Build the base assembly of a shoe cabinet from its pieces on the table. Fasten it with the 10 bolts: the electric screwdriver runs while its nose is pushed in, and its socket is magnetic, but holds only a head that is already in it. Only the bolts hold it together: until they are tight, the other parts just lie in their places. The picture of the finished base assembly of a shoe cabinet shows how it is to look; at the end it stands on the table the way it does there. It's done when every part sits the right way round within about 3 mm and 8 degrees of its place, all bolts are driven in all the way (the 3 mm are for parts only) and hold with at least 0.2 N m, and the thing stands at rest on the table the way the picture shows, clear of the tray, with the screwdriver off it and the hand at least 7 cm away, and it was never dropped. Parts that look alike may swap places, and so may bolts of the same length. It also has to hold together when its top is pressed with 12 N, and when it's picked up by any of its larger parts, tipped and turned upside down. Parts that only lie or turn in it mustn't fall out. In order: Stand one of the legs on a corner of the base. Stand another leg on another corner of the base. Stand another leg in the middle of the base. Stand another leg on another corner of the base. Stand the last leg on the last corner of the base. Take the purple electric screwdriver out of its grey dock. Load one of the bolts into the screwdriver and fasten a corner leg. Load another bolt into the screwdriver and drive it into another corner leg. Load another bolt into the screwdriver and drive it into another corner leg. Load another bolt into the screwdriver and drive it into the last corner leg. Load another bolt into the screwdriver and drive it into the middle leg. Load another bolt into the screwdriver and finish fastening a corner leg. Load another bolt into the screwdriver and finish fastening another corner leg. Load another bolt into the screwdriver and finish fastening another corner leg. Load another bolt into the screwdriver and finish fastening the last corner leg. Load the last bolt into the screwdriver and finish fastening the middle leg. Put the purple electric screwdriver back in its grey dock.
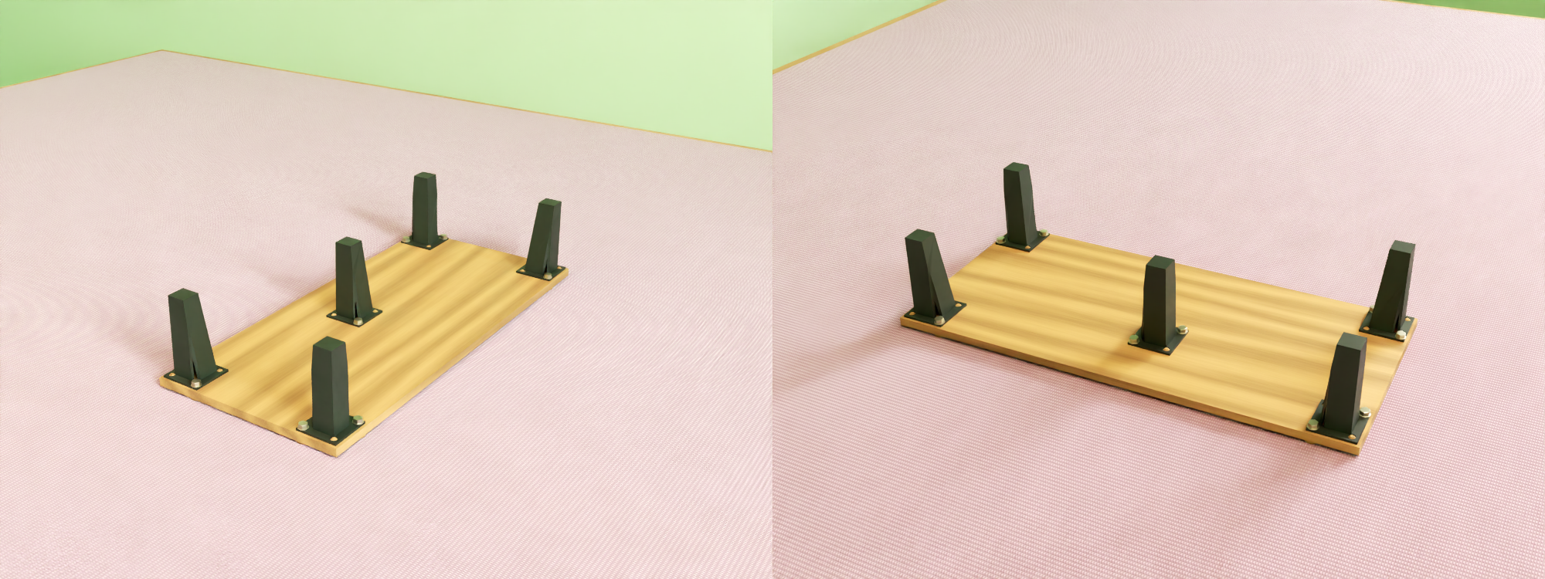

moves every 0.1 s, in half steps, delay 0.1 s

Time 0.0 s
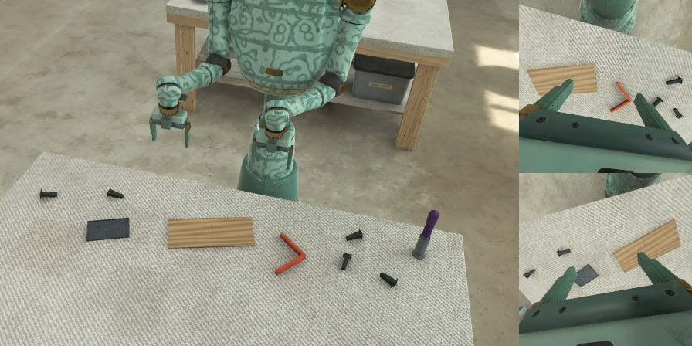C540 R443790626498600503598503480110e479742686 L530795609501600498598498480110e581741660

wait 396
R500500500500500500460 L500500500500500500460
R494496499499498504460 L507496497500500500460
R484490499498494509460 L517490491500500500460
R463482497496486519472 L533480480498500500465
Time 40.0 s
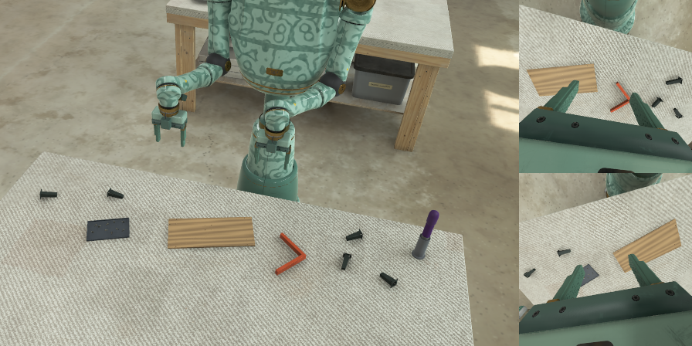C540 R442789626497600503598504480070e479742686 L531794608501600498598498480077e581741660

R442476493493478530500 L550472464498498498500
R426466488491472540500e481504518 L568462450495496497500
R416458485489466547500 L579454442493494495500
R411454484489462551500 L583448444490492492500
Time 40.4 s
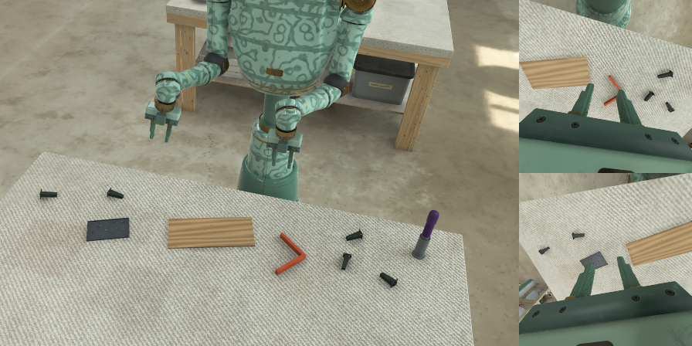C540 R428783624472596494596528497042e475743690 L543787599503600495598497482042e587741658

R413450484490462555500e473504538 L587446445488488490500
R420450485492462554500 L586446447488484488500
R424450484492460556500 L589448444485480487500e524494477
R430450485495458558500 L587448445481478485500
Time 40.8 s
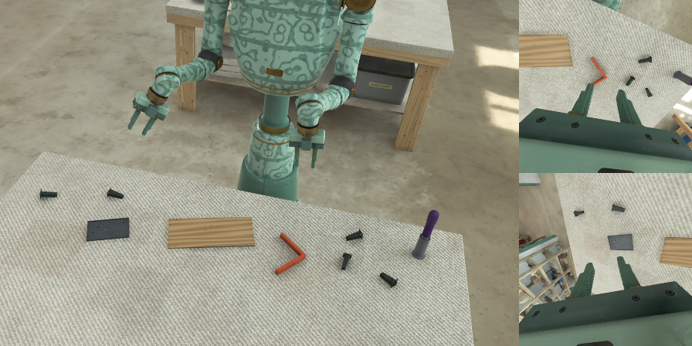C540 R409773620442578477576562520042e468744699 L561776588510599487599489492042e591741654

R434448484497458560500 L585446445479476484500
R438448485501458561500e450490556 L583444445479476486500
R440446485501458561500 L585444443477474486500
R446446484504458562500 L587442445475472488500e537486471
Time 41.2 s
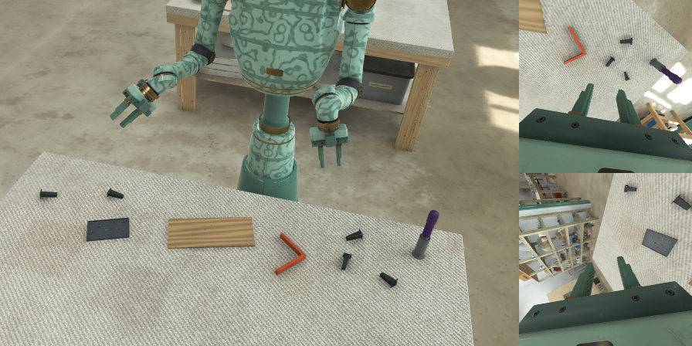C540 R394762617424548455532587537042e458742710 L580764575524594475597479512042e596739649

R452450485508460564500 L588444449475472488500
R457450486510460565500 L590444448472472491500
R459454487513460567500 L588448447472474493500e554482475
R463456489517460568500 L587446445471476495500
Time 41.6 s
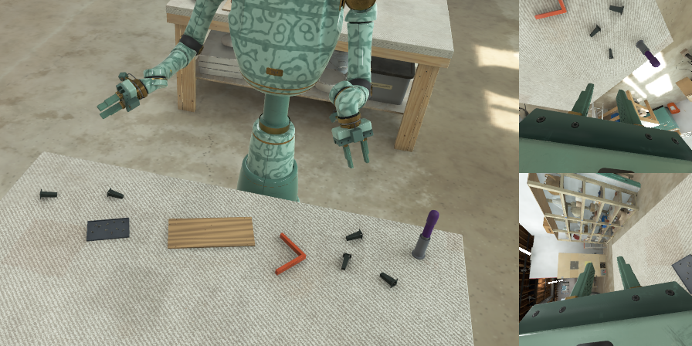C540 R383751613426515434478587545042e448738717 L599752564537586464590477537042e606735643

R467458488519462568500 L585446445471478497500
R471460487519464568500 L585444445469482500500
R473468489523466569500e550528444 L585446445468486502500e571470487
R478478492527470568500 L580450448468490504500
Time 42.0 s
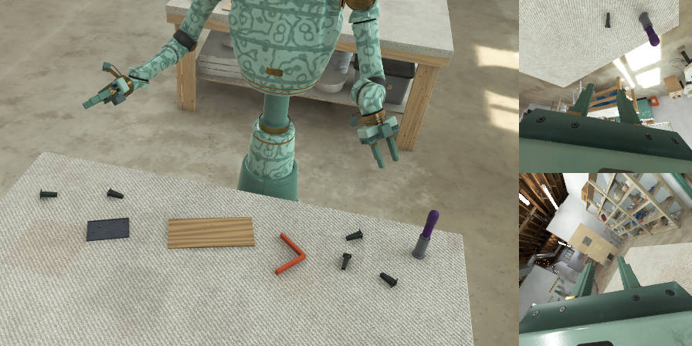C540 R376741609446494416428556542042e450739713 L617740552544576453583486554042e619729638

R482476491530470570500 L573456454472494503500
R480478492532472571500 L553468468480498502500
R473482495532472571500 L531478482486500503500
R471488495533474569500 L515490491492502501500
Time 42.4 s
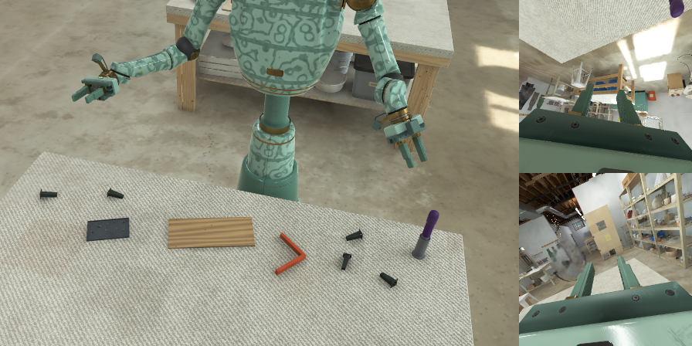C540 R372736607470492405405501530042e444737706 L631732543545568442581498559042e628725638

R473492497537476568500
R471496499540478570500 L502500500
R468498502541480567500 L500500502
R462500505543482565500
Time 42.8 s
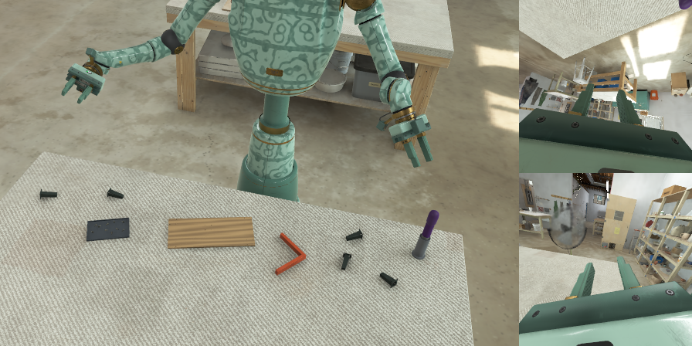C540 R367734606486505401412453510042e434732705 L632731543544567440581500559042e629724638

R459500508547482564500
R457502510548482562500e445450500
R455502511550484560500
R454502513551486555500
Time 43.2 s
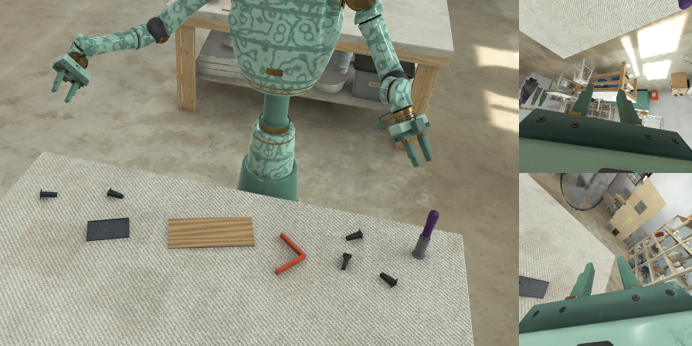C540 R357735607490537408450418473042e419719706 L632731543544567440581500559042e629724638

R452502517555488553500
R451498520557490552500
R450498524558490548500
R448496526561492541500
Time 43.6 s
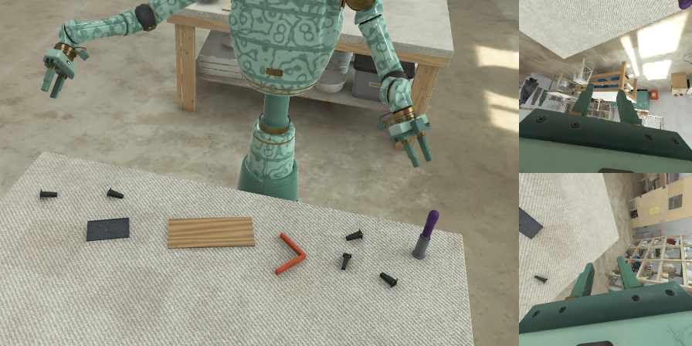C540 R347736610477565427488424436042e409706704 L632731543544567440581500559042e629724638

R447492530564494537500
R448488534566496534500
R446486537567496530500
R451486534561498523500
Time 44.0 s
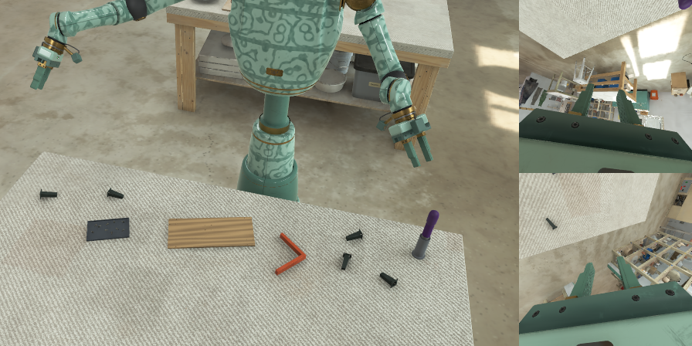C540 R337736616461582457507456410042e405698698 L632731543544567440581500559042e629724638

R461484530556502518500
R475488521543502514500
R486492511528500509500
R495496505515500503500
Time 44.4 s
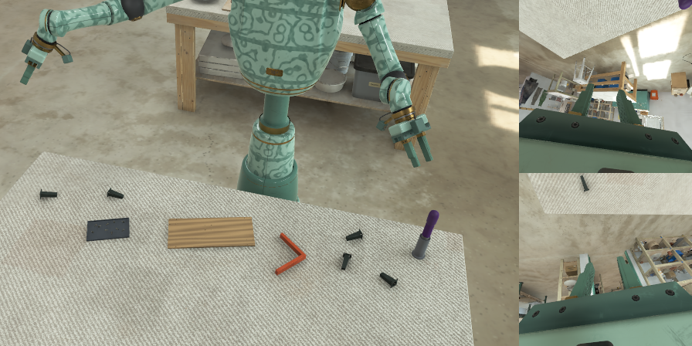C540 R328733623449586492510497401042e405692684 L632732543544567440581500559042e629724638

hold
hold
R500500500
hold
hold
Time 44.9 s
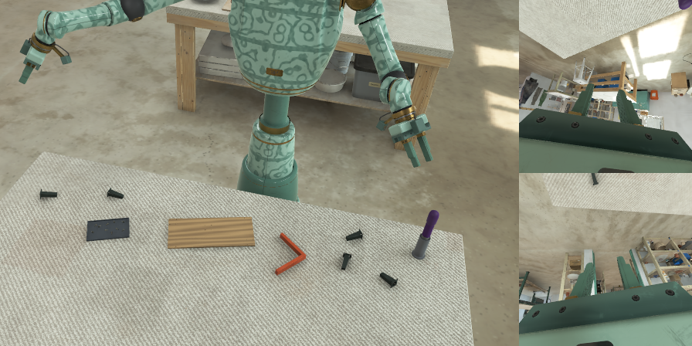C540 R327733624448585498510503401042e406691680 L632732543544567440581500559042e629724638

hold
R502500500
R502504500 L500502502
R500510500e504516497 L498510502e490516502
R500518500 L498516502e484528501
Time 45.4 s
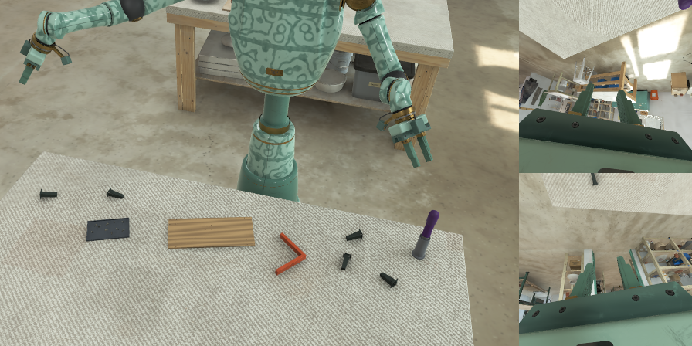C540 R327734624448585497510503401042e406691680 L632732543544567440581500559042e629724639

R500524500e502530498 L500522502e482536499
R500528500e502534498 L502526500e484538499
R500534500e502540498 L500534500e482544499
R500540500e502546498 L500540500e482550499
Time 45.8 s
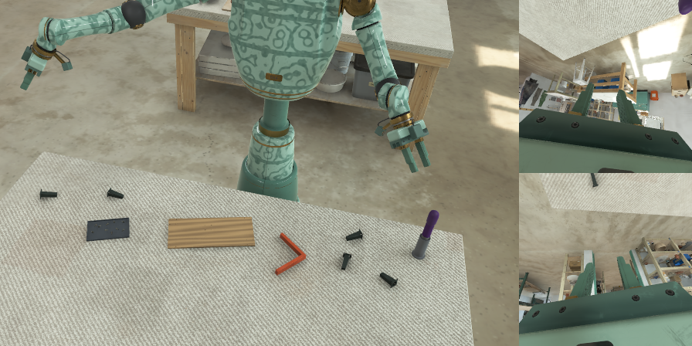C540 R327741624448585497510503401042e407699679 L632739543544567440581500559042e624734639

R500544500e502552500 L500546500e484556499
R500550500e502558500 L500550500e484560499
R500556500e500564500 L500558502e484568499
R500560500e498570500 L500560502e483574497
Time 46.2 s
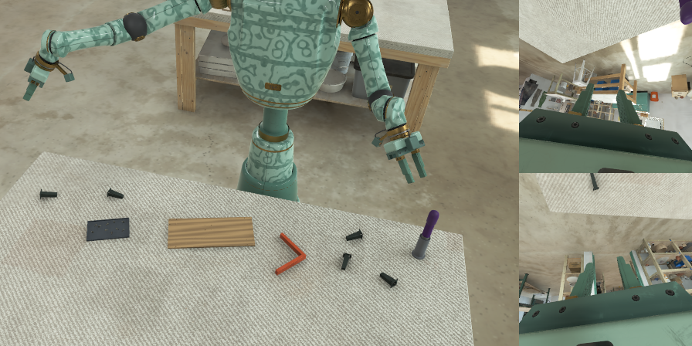C540 R327752624448585497510503401042e407711679 L632750543544567440581500559042e621746639

R500566500e498576500 L500566500e484582493
R500570500e494584501 L500568500e488590490
R500572500e491592504 L500574502e489600486
R500574500e487598505 L500576502e490612481
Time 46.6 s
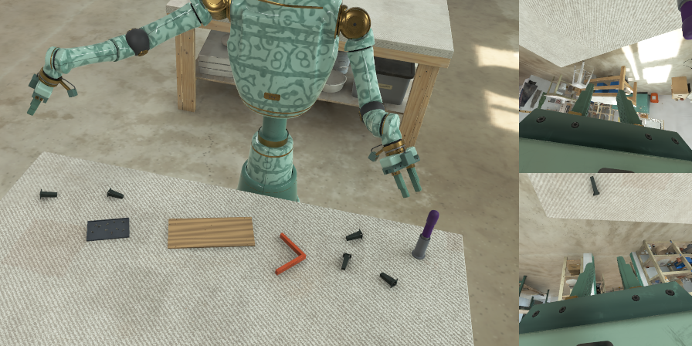C540 R327767624447585496511502401042e409725678 L632765543544567440581500559042e616759641

R498576500e481606506 L500576500e493622475
R498578498e477614506 L500578500e496634470
R497578496e471624508 L500580500e497648464
R497580496504502497500e465634509 L500580502e498662458
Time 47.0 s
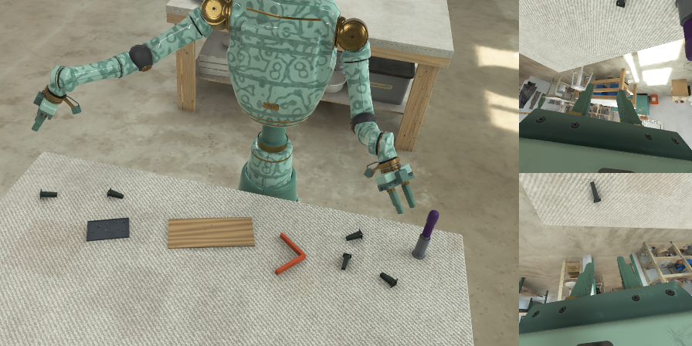C540 R328784624447584496511502401042e411740677 L632782543544567440581500559042e610772643

R495578497e459642512 L500580502e501676451
R495578497e454652513 L500578502e504686444
R495578495e448660514 L500576502e503700438
R495572495e442668515 L500572500e503710432
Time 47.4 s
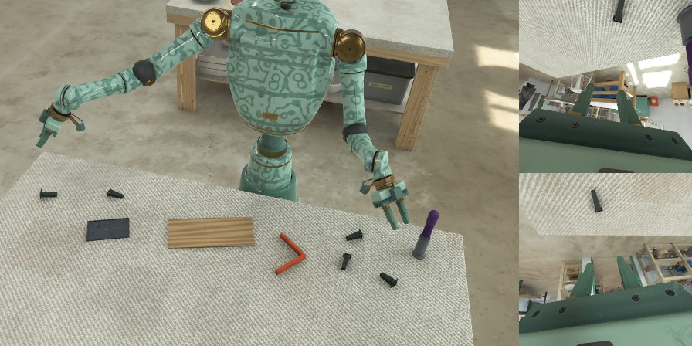C540 R328801624445584495511501401042e413754677 L632799543544567440581500559042e606784644

R495572495e438676516 L500572500e505722428
R493568493e432682517 L500568502e503730422
R491564494e428686516 L498566502500500500500e503738418
R491558494e424688519 L500558502e502742414
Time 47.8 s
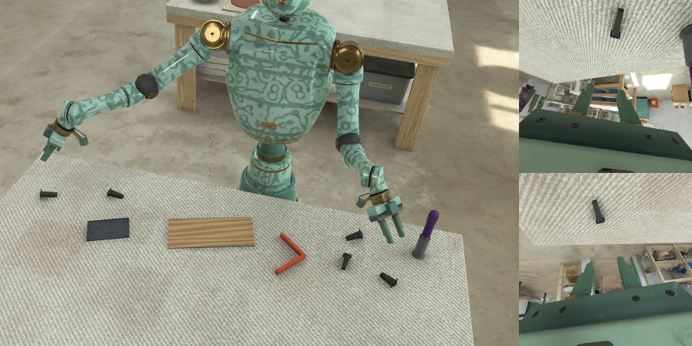C540 R328814624445583494512501401042e414764676 L632813543544567440581499559042e603793645

R493554493e422690519 L500554502e501746410
R493548493e420690517 L500548502e501748408
R491544494e418688518 L500544502e498746405
R491538494e418684518 L500538502e498742403
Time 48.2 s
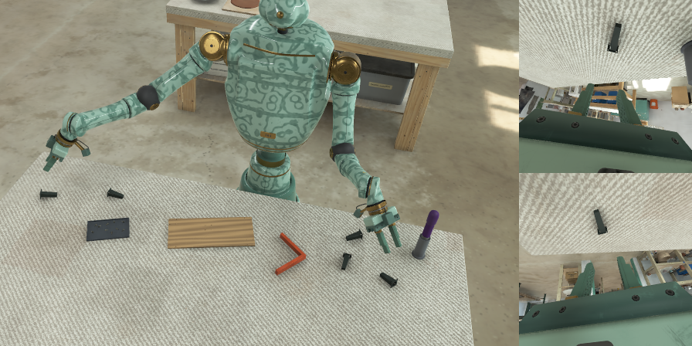C540 R328826624445583494512501401042e415777676 L632824543544568441581499559042e599804644

R491530494e418676518 L500530502e498734403
R491524494e420666517 L500526502e496724403
R493518495e421654515 L500518502e494712405
R493512495e425642514 L498512502e493696408
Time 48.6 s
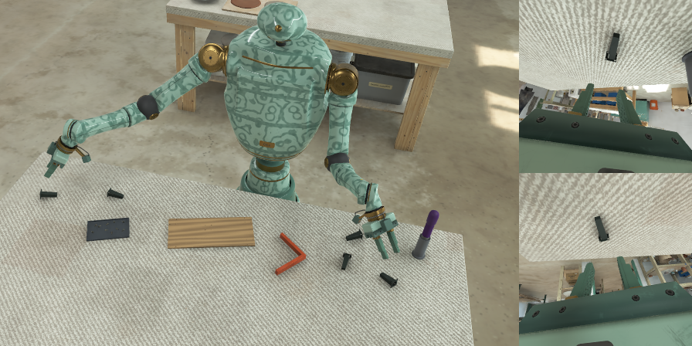C540 R328833624445584495511501401042e414790676 L632831543544568441581499559042e595817642

Re431624513 Le493676412
Re435606512 L500500502e496654417
Re438598514 L503498504496500499500e499646421
Re438602514 Le500648423
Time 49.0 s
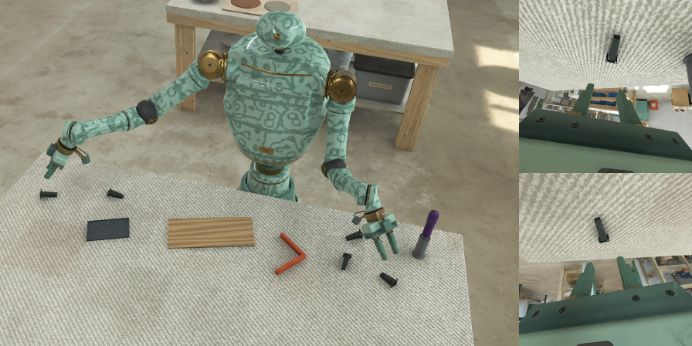C540 R327833624446584495511502401042e413793676 L632831543544567440581499559042e593820640

Re441594513 Le504640426
hold
hold
hold
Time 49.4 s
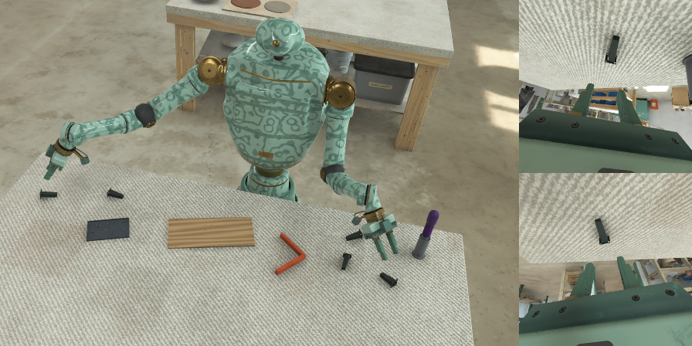C540 R327833623448585497510503401042e411796675 L632831543544566440581500559042e593826639

hold
hold
R502500500
hold
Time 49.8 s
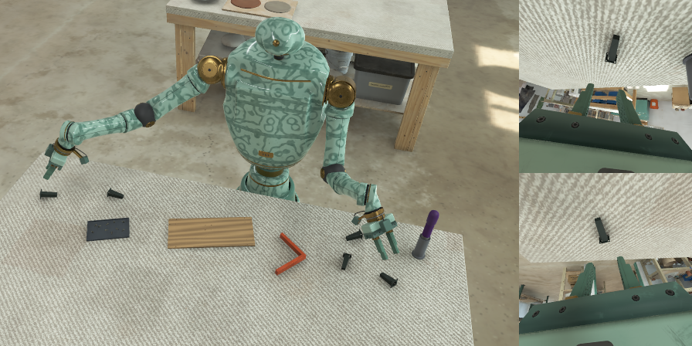C540 R327833624448585498510503401042e411795674 L632832543544566440581500559042e593826639

hold
hold
hold
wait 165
R500506500e504510497 L500506500e485504495
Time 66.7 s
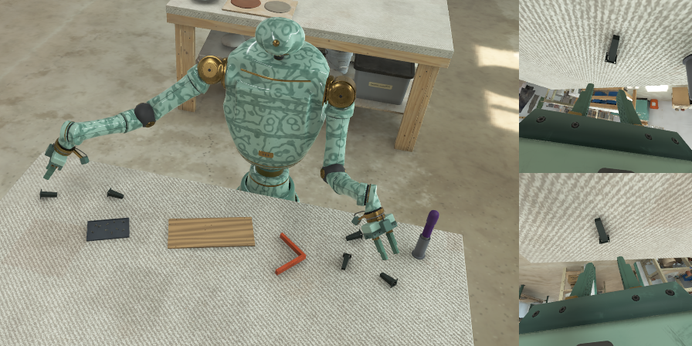C540 R327833624448585498510503401042e411795674 L632832543544566440581500559042e593826639

R500520500e508530488 L500520500502500500500e461516487
R500538500e513554481 L500538500e450532483
R500550500e512568477 L500548500e450544481
R500552500e512574477 L500552500e450550481
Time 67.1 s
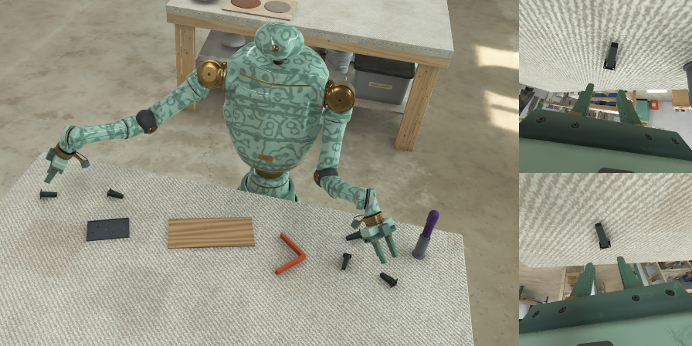C540 R327839624448585497510503401042e412801672 L632838543544567440581499559042e587829637

R500546500e512570475 L500546500e455546480
R500536500e511562473 L500536502e459538479
R500518500e511542473 L500520502e462522481
R500504502
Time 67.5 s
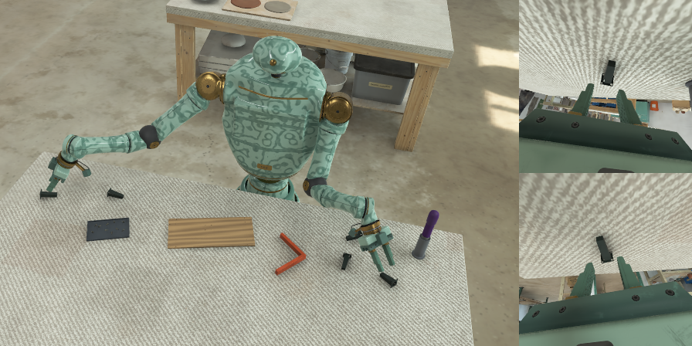C540 R327849623448585497510503401042e416817665 L632848543544567440581499559042e575839632

Re506502491 L500496502498500500500e489494496
hold
hold
hold
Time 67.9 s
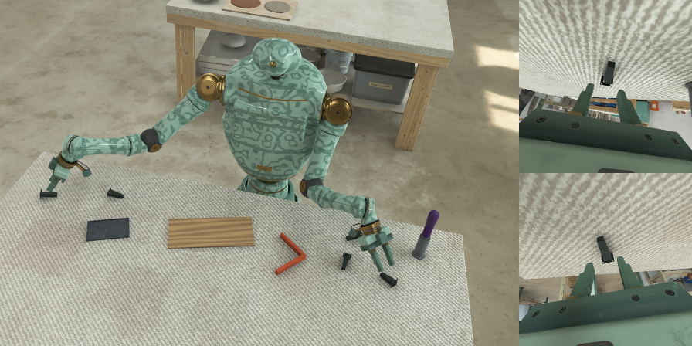C540 R327849624448585497510503401042e417818664 L632847543544567440581500559042e573838632

hold
hold
hold
hold
hold
hold
hold
hold
hold
hold
hold
hold
hold
hold
hold
hold
hold
hold
hold
hold
hold
hold
hold
hold
hold
hold
hold
hold
hold
hold
hold
hold
hold
hold
hold
hold
hold
hold
hold
hold
R500498500
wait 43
L502502500
L504506497500498500500
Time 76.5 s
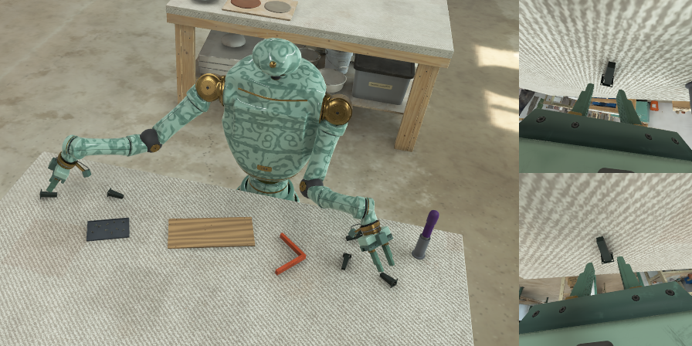C540 R327849624448585498510503401042e417818664 L632847543544567440581500559042e573839632

L506516497
L505524495500498500500
L507530495
L505532495
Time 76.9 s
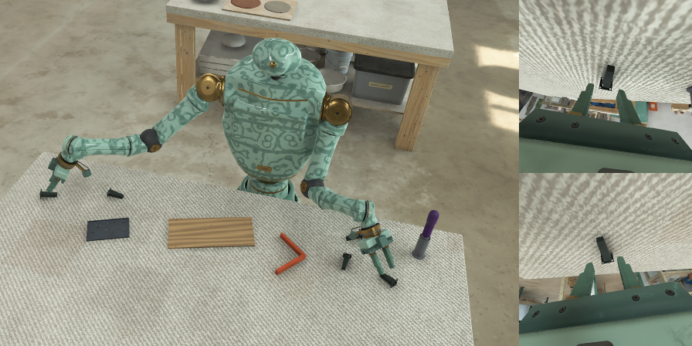C540 R327849624448585498510503401042e417818664 L633851542545567440580500560042e575839633

L506528497
L504520497
L502516500
L500510500
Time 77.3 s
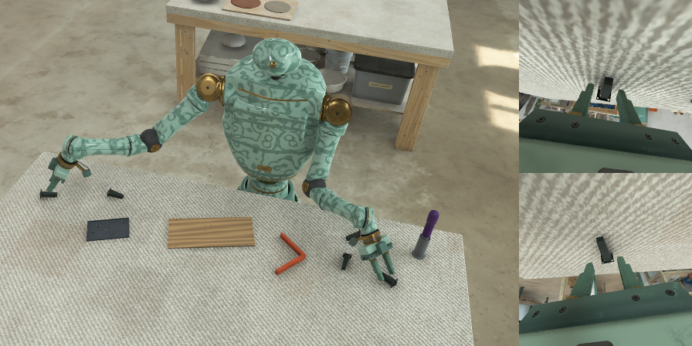C540 R327849624448585498510503401042e417818664 L634857541545567440580500560042e577840634

L500506500
hold
hold
L500498500500498500460
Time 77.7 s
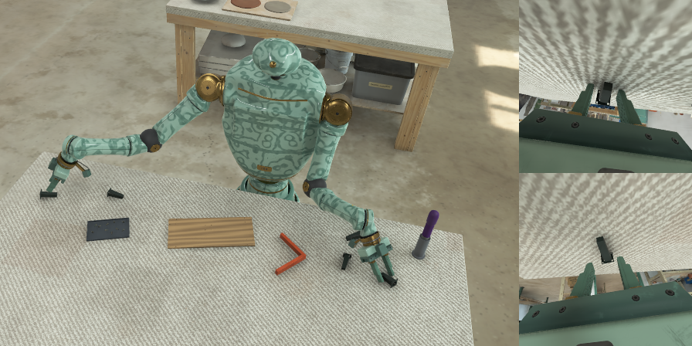C540 R327849624448585498510503401042e417818664 L634858541545567440580500560042e577840635

L500498500500498500460
L500498500500500500476
hold
hold
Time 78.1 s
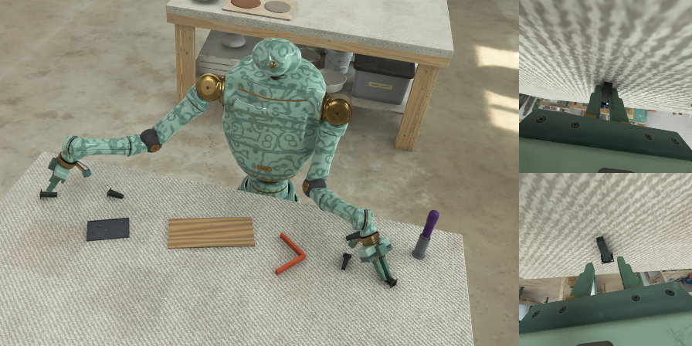C540 R327849624448585498510503401042e417818664 L634858541545567441580500560015e577840634

hold
hold
hold
hold
hold
hold
L500500502
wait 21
L500494500
L500486502
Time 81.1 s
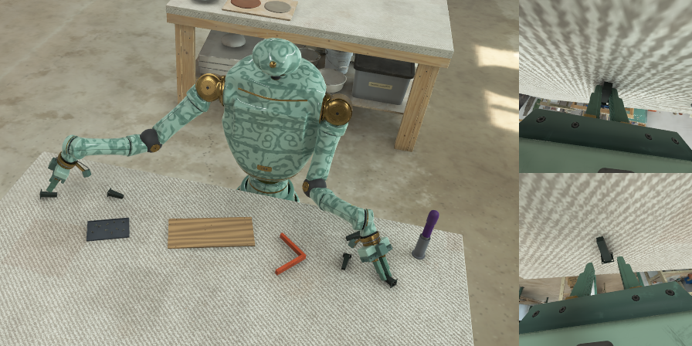C540 R327849624448585498510503401042e417818664 L634858541545567441580500560015e577840634

L496472503500502500500
L492458501502506498500
L480452502501516496500
L464454501502528491500
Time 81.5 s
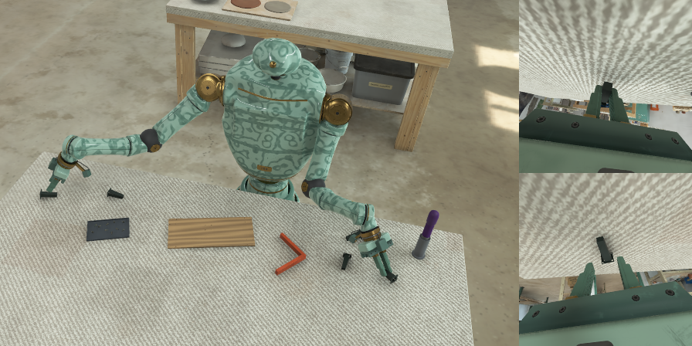C540 R327849624448585498510503401042e417818664 L632850541543566438583498555015e575839633

L444462505506544487500
L426474508509556482500
L415482512510564480500
L409488515512566477500
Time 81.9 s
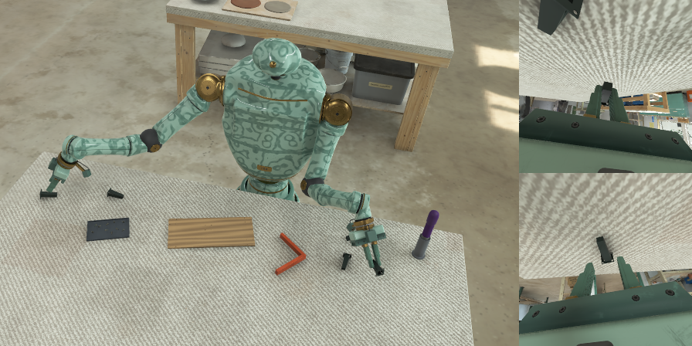C540 R327849624448585498510503401042e417818664 L617844543526566429597484520015e576841638

L408490520514566475500
L408492522515566473500
L409494525517566470500
L410498527518564468500
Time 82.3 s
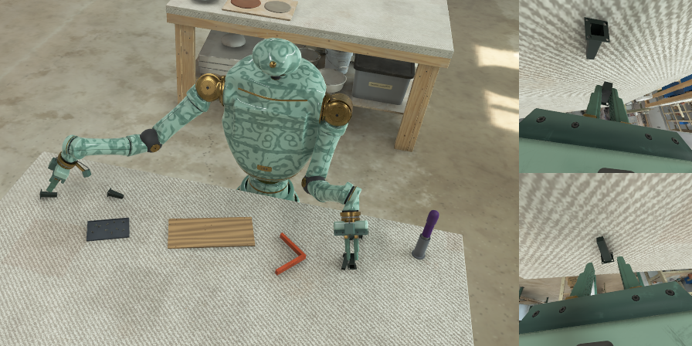C540 R327849624448585498510503401042e417818664 L597842547505570429589464471015e577843643

L410500529518562466500
L410498529516558464500
L410500531515558461500
L411500533514556457500
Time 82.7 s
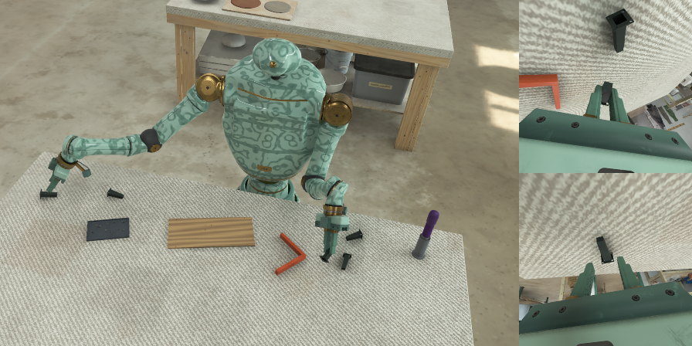C540 R327849624448585498510503401042e417818664 L578841554496578438555450433015e576843643

L413500533512554457500
L413502533510554455500
L417504532507554454500e502498498
L417506532505552452500
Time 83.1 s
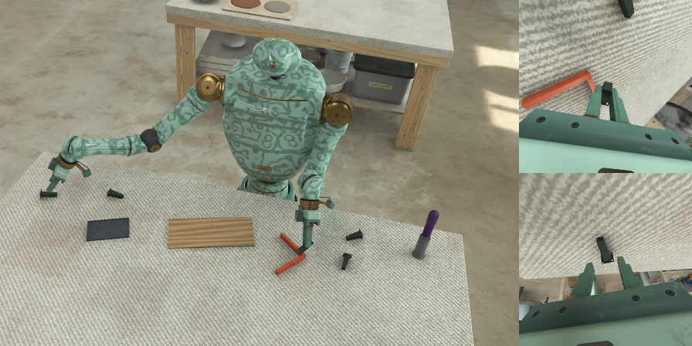C540 R327849624448585498510503401042e417818664 L562842560500583444513444418015e574842644

L417504532503552451500
L419504532501552453500
L417506532497552454500
L417506532495552454500
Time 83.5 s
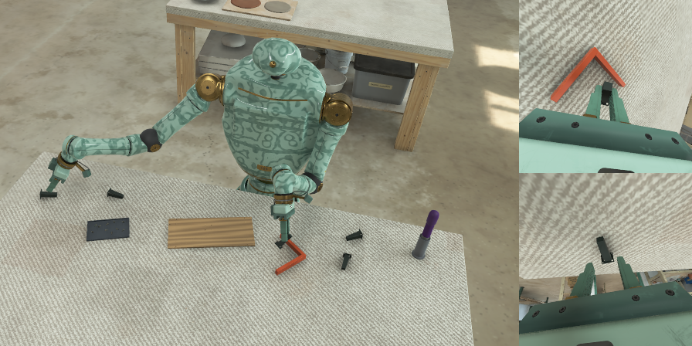C540 R327849624448585498510504401042e417817664 L541843567509581443455452424015e574842642

L417506534493552454500
L420506531494552456500
L419504532492554457500e496490468
L415502535492554459500
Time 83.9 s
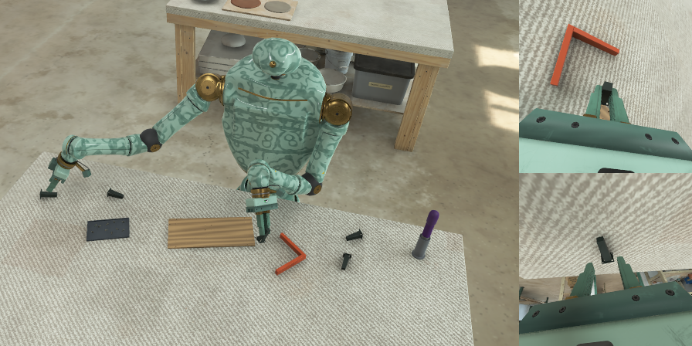C540 R327849624448585498510503401042e417817664 L523844574512574434417471452015e573840637

L419504534493552461500
L428502528496548466500
L445502521497536476500
L464502513497524486500
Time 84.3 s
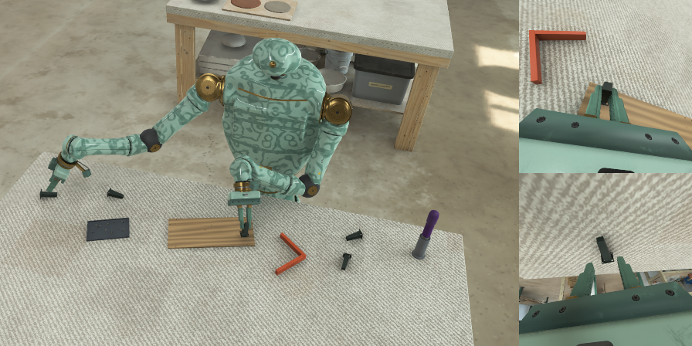C540 R327849624448585498510503401042e417817664 L509845580508569428402492482015e570838633

L481502506499512492500
hold
hold
hold
